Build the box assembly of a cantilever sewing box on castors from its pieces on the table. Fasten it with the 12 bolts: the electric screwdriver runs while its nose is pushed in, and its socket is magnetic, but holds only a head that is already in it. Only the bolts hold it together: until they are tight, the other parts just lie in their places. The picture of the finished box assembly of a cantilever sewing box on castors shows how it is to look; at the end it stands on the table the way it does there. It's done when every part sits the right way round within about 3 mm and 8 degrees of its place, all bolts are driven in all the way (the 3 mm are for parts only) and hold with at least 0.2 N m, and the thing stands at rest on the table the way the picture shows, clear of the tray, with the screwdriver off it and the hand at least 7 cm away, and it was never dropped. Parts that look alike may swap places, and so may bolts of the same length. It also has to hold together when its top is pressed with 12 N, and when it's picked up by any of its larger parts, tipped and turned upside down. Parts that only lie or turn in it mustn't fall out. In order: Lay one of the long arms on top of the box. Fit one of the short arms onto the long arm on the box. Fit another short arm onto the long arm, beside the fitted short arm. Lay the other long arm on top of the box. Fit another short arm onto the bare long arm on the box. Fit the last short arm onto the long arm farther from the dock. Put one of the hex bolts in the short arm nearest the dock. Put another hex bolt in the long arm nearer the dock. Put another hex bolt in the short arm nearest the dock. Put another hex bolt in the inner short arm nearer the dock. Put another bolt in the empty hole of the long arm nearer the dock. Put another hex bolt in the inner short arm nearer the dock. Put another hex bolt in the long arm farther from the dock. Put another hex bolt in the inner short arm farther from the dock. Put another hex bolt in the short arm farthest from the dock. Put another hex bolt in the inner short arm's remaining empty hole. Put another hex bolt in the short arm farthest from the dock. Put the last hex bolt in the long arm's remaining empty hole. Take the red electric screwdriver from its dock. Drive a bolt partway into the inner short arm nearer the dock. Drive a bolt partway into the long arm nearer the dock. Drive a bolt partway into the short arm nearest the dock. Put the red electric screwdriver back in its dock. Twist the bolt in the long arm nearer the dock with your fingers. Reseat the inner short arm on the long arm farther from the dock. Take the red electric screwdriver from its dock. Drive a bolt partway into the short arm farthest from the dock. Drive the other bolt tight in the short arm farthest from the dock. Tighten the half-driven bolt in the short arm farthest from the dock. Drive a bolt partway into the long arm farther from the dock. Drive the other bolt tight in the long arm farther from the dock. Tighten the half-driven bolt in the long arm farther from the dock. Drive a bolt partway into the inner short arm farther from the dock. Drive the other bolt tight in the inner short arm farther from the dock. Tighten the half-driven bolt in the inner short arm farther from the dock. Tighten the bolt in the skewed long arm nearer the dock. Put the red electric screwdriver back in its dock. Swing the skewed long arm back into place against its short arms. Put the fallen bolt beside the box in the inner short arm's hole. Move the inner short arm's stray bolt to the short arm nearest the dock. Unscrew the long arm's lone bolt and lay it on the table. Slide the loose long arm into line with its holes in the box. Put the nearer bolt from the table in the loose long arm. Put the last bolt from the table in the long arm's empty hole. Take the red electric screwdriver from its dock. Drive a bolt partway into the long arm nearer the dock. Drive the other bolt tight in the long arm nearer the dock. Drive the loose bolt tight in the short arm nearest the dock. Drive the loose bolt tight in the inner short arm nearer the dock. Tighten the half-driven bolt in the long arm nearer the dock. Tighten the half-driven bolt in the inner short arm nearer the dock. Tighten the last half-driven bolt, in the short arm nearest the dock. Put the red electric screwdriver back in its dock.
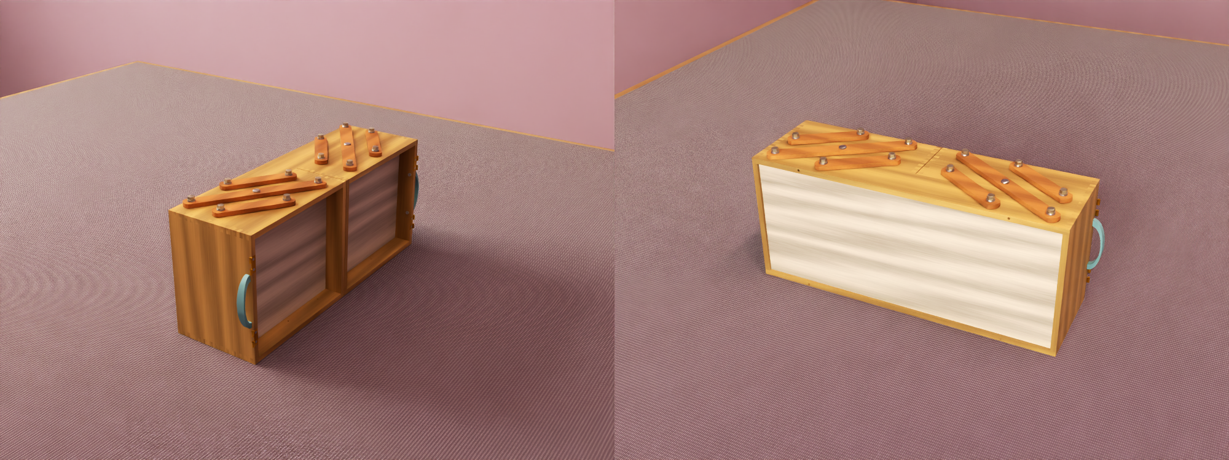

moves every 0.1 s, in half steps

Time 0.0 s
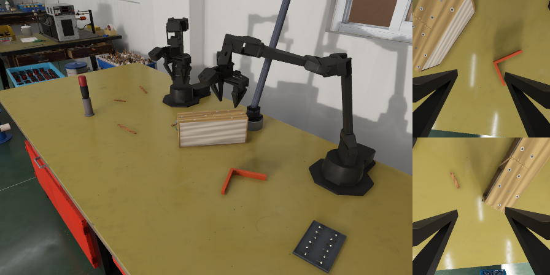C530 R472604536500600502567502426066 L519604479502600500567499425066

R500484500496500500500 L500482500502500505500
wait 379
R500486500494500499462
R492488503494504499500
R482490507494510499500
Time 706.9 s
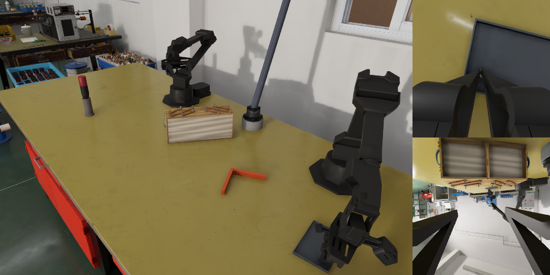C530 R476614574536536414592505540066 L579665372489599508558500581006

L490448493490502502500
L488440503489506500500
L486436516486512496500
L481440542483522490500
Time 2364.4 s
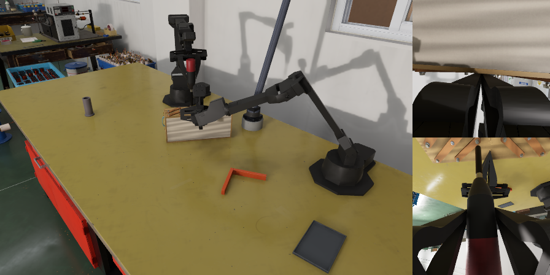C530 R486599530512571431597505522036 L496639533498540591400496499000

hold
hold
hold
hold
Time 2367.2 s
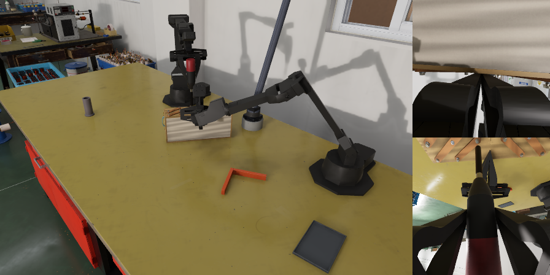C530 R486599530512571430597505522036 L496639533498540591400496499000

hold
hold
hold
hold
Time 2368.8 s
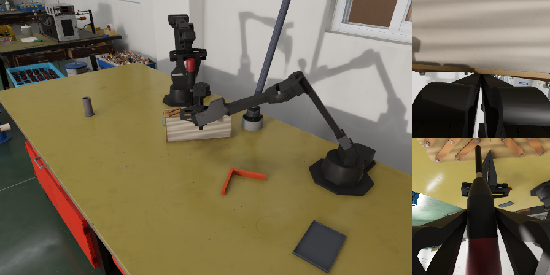C530 R486599530512571430597505522036 L496639533498540591400496499000

hold
hold
hold
R498460504
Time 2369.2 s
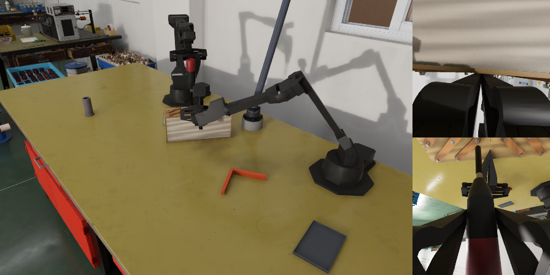C530 R486599530512571430597505522036 L496639533498540591400496499000

R499462513
R498464525
R497470536
R497474540
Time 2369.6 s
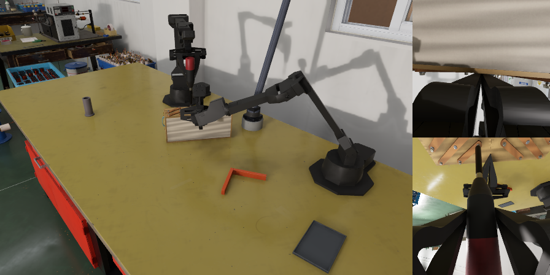C530 R485598533512570430598505521036 L496639533498540591400496499000

R499476541488500497500
R501478533
R502480521
R504480511
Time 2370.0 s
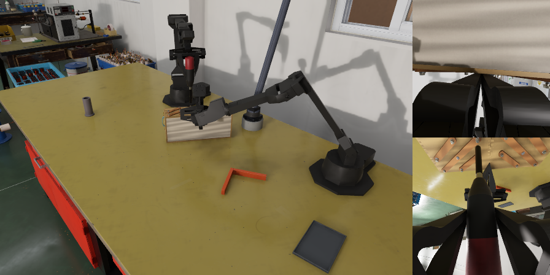C530 R484600538512570429598505521036 L496639533498540591400496499000

R505480504
hold
hold
hold
R504472502490498498500
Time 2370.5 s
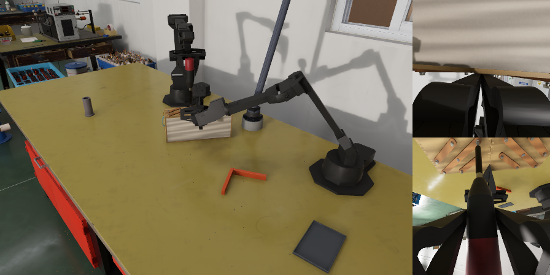C530 R484601538511570429598505521036 L496639533498540591400496499000

hold
hold
R504470502
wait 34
R502470501
R497472501
R495474502
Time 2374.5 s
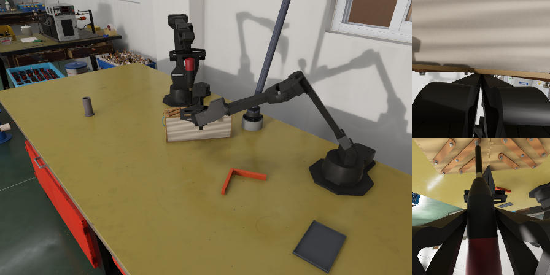C530 R484601538512569429598505521036 L496639533498540591400496499000

R492476503
R490478502490502498500
R493478501
R496478500
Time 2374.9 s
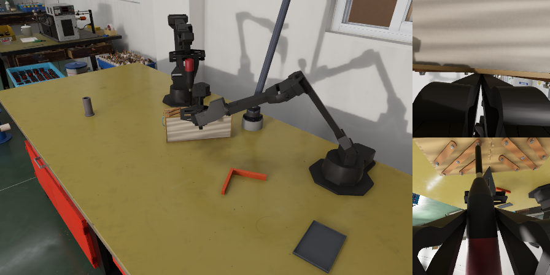C530 R484602539512569429597505522036 L496639533498540591400496499000

R496478498
R496478500
hold
R496476500
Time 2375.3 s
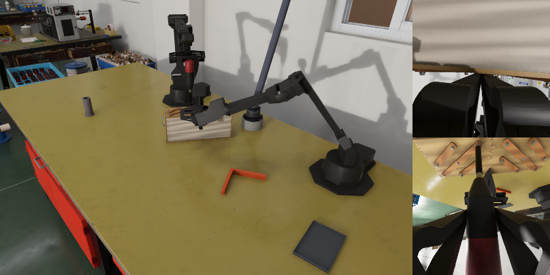C530 R484603539512569429597505522036 L496639533498540591400496499000

R496474498
R496474498
hold
R496474498492502499500
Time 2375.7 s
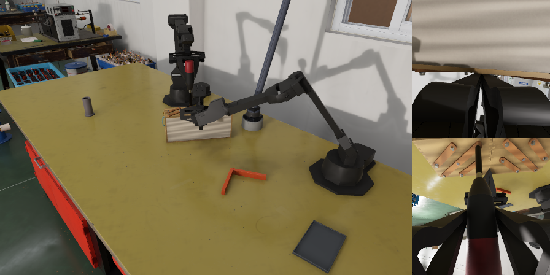C530 R484603539512569429597505522036 L496639533498540591400496499000

hold
hold
R496474498
hold
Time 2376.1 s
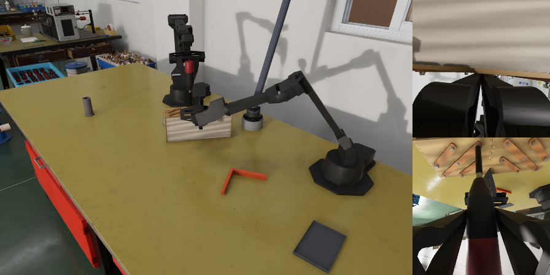C530 R484603539512569429598505521036 L496639533498540591400496499000

hold
hold
R496476498
R499484497494500499500
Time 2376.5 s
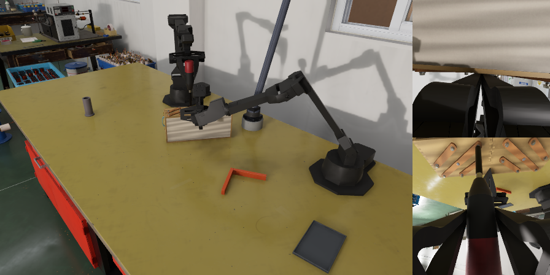C530 R484603539512569429598505521036 L496639533498540591400496499000

R501490498498500499500
R502496496500500500500
R502502496502500501500
R502512496506500501500
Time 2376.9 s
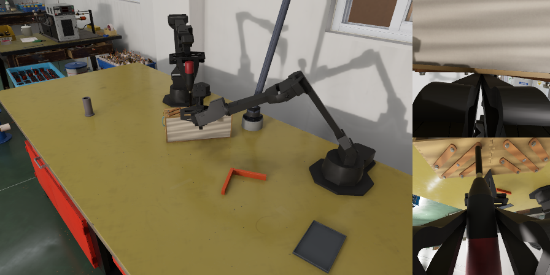C530 R484604538512570429598505521036 L496639533498540591400496499000

R502514496506500501500
R501514498
R501512498
R500512500504500500500
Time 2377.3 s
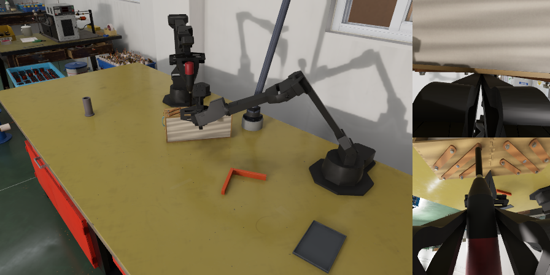C530 R484605538512571430598505521036 L496639533498540591400496499000

R499514502
R499514502506500501500
hold
R499514502
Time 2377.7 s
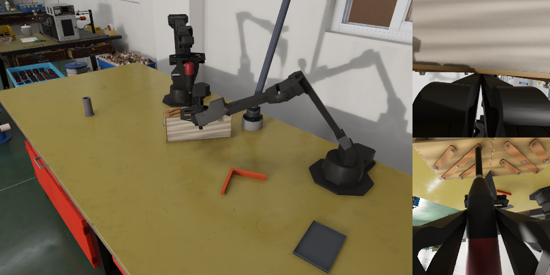C530 R484605538512571430598505522036 L496639533498540591400496499000

hold
R501514503
hold
R501514503
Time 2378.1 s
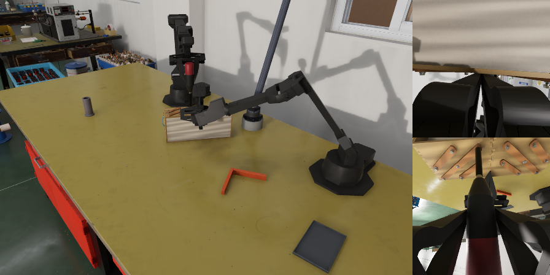C530 R484605538512571430598505521036 L496639533498540591400496499000

hold
hold
hold
hold
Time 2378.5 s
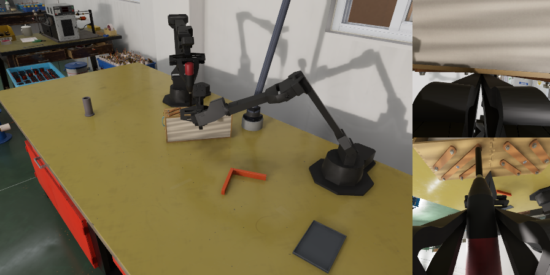C530 R484605538512571431598505521036 L496639533498540591400496499000

hold
hold
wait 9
R500500500500500500500
R502472495492500499500
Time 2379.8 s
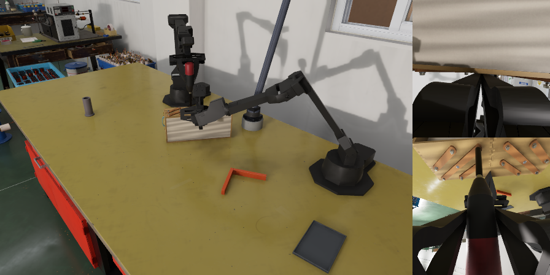C530 R484605538512571431598505522036 L496639533498540591400496499000

R503452493486500498500
R502444490
R502442490
R501438492
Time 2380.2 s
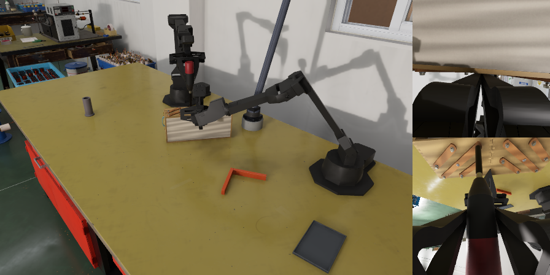C530 R484603538512570430598505521036 L496639533498540591400496499000

R501440494
R502444496490500498500
R502446496
R502448496
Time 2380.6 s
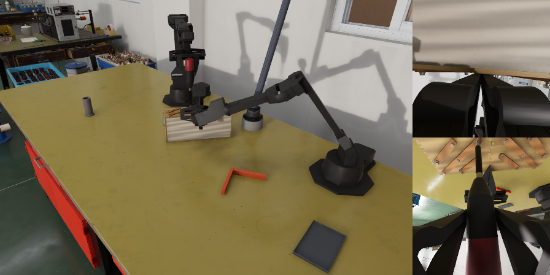C530 R484601538512570430598505521036 L496639533498540591400496499000

R502452496
hold
hold
hold
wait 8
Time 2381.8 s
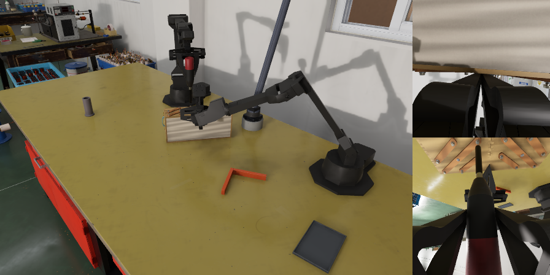C530 R484600538512570430598505521036 L496639533498540591400496499000

hold
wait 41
R500460496
R496460489
R492460479489502500500
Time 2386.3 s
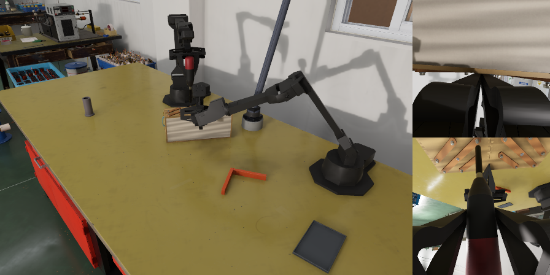C530 R484599538512570430598505522036 L496639533498540591400496499000

R482458461489506500500
R474458445489510500500
R464458429489514500500
R455458419487516499500
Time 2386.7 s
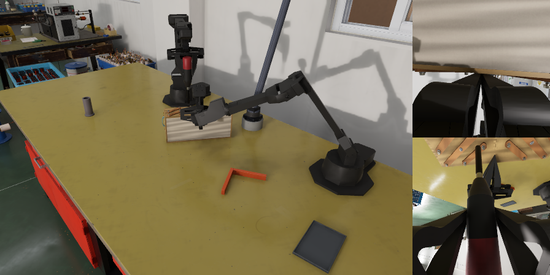C530 R482598532509570429598505518036 L496639533498540591400496499000

R454464421487516499500
R458470431487514499500
R468472449
R481472463490506498500
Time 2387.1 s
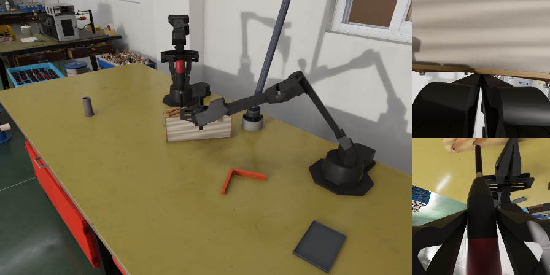C530 R476598522504569428599506511036 L496639533498540591400496499000

R489468475488504497500
R493466482
R495462487487502499500
hold
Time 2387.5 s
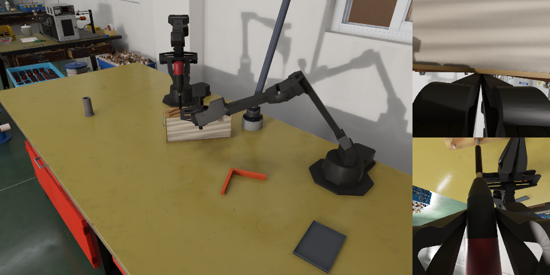C530 R475599520504569428599505510036 L496639533498540591400496499000

hold
hold
hold
hold
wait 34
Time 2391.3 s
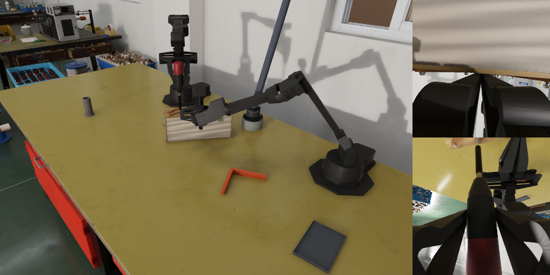C530 R475599520504569427599505510036 L496639533498540591400496499000

R500464496
R505464502489500500500
R510466507489498500500
R512468508
R512470508
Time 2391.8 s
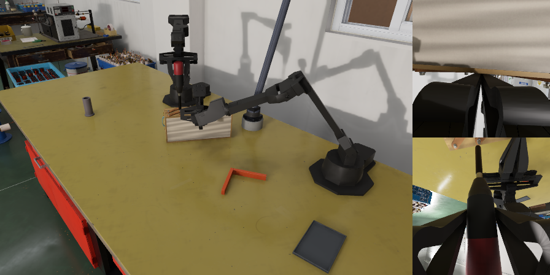C530 R475600520503569428599506510036 L496639533498540591400496499000

R509468504
R505468502
R505468502
R505470502
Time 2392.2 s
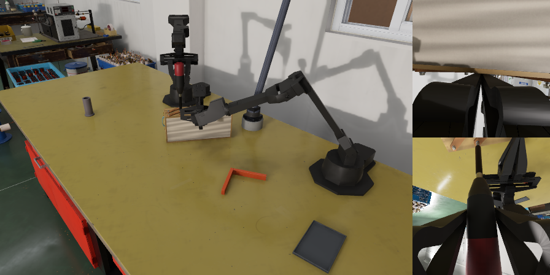C530 R475600520504569428599506511036 L496639533498540591400496499000

R505472504
R505472502
R505470502
R506468501
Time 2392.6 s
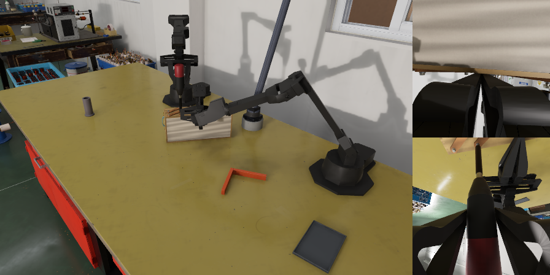C530 R475602520504569428599506511036 L496639533498540591400496499000

R505468502
R505470502
hold
R504468502
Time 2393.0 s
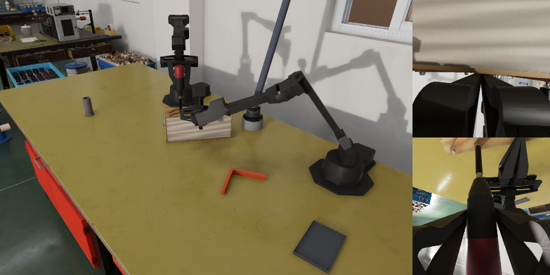C530 R475603520504569428599506511036 L496639533498540591400496499000

hold
hold
hold
hold
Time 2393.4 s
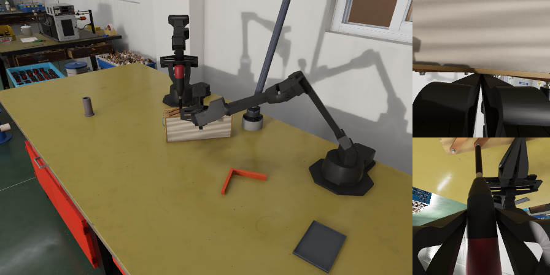C530 R475603520504569427599506511036 L496639533498540591400496499000

hold
hold
hold
R504466502
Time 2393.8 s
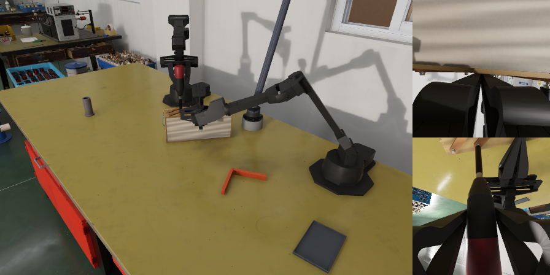C530 R475603520504569427599506511036 L496639533498540591400496499000

R502476501494500499500
R503486499496500498500
R501494498498500499500
R500500496500500500500
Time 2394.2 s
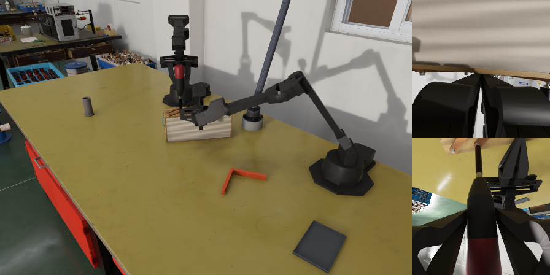C530 R475603520504569427599506511036 L496639533498540591400496499000

R499508497504500500500
R499516497506500501500
R498516499
R498516499506500501500
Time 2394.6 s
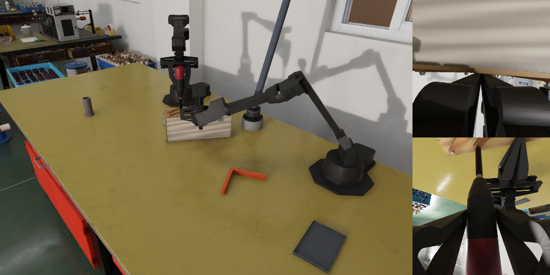C530 R476604520504569428599505511035 L496639533498540591400496499000

R497516501
R497518503
hold
hold
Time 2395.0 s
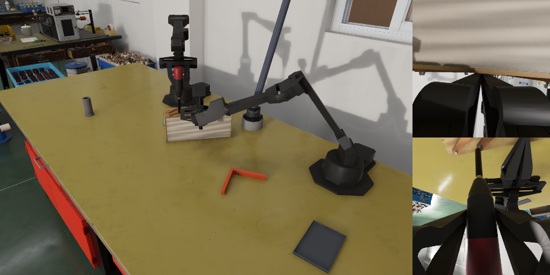C530 R474604520503569428599507510036 L496639533498540592400496499000

hold
hold
R513506501
hold
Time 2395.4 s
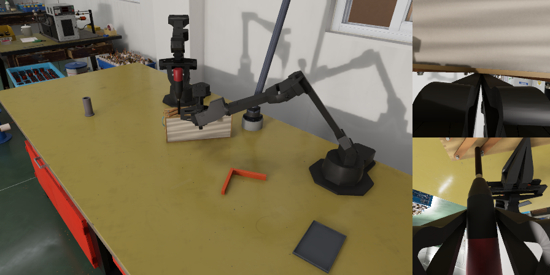C530 R474605520503571429599507510036 L496639533498540592400496499000

hold
hold
R511506500
hold
